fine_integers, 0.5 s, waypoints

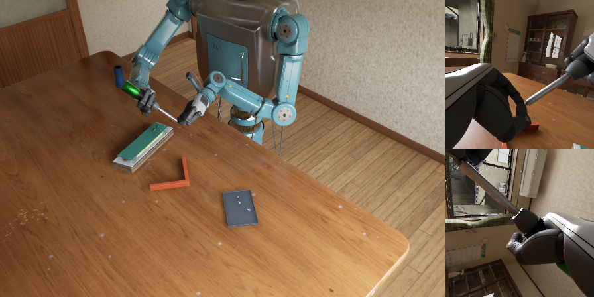R 626 18 244, 87 45 -20, -16 66 74, 0, tips 35 64 103, 20 38 68, 5 37 67. L 517 77 164, 79 -31 -52, -53 -78 -34, 0, tips 18 -38 106, 19 -51 108, 7 -45 63. Base. Camera 1345 928 1044, -60 -48 -64, -62 79 -1
62631,1828,24372,3534,18446,9382,0,3507,6392,10274,1997,3791,6757,545,3744,6688,51658,7717,16407,-25166,10415,-15241,0,1793,-3843,10599,1922,-5098,10766,658,-4485,6267,0,0,0

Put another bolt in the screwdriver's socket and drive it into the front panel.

62601,1833,24422,3540,18504,9355,0,3447,6520,10192,2108,4715,5682,566,4462,5804,51597,7771,16488,-25168,10419,-15239,10,1847,-4197,10418,1949,-4802,10570,657,-4490,6265,1,1,0
